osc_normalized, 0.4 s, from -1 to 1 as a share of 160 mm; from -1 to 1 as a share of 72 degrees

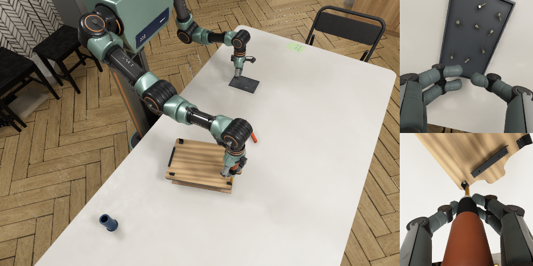R 673 -319 203, 1 -3 -100, 26 97 -3, 18, tips 0 -18 145, 12 16 146, -12 18 146. L 411 273 51, 0 0 -100, 29 -96 0, 11, tips 0 14 130, 12 -13 131, -12 -13 131. Base. Camera 828 -720 1088, -32 45 -83, 86 52 -5

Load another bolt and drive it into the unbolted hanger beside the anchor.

[-0.001, -0.001, 0.028, 0.000, 0.000, 0.000, 0.94, 0.000, 0.000, 0.000, 0.000, 0.000, 0.000, 0.000, 0.000, 0.000, 0.000, 0.000, 0.000, 0.000, 0.000, 0.000, 0.82, 0.000, 0.000, 0.000, 0.000, 0.000, 0.000, 0.000, 0.000, 0.000, 0.000, 0.000, 0.000]
